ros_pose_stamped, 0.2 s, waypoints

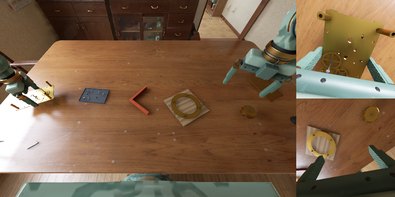R 436 -342 222, 0 0 -100, -51 -86 0, 110. L 521 587 47, 0 0 -100, 90 43 0, 107. Base. Head 0 55. Camera 167 0 533, 57 0 -82, 0 -100 0
right_pose: {position: {x: 0.4363, y: -0.3423, z: 0.2219}, orientation: {x: 0.965, y: -0.264, z: -0.002, w: 0.000}}
right_gripper: {position: 0.1100}
left_pose: {position: {x: 0.5213, y: 0.5873, z: 0.0474}, orientation: {x: -0.536, y: -0.844, z: 0.002, w: 0.001}}
left_gripper: {position: 0.1070}
base: {forward: 0.0000, left: 0.0000, turn_left: 0.000}
head: {pan: -0.001, tilt: 0.961}

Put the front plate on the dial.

right_pose: {position: {x: 0.4361, y: -0.3426, z: 0.2217}, orientation: {x: 0.965, y: -0.264, z: -0.002, w: 0.000}}
left_pose: {position: {x: 0.5218, y: 0.5874, z: 0.0698}, orientation: {x: -0.536, y: -0.844, z: 0.002, w: 0.001}}
left_gripper: {position: 0.0969}
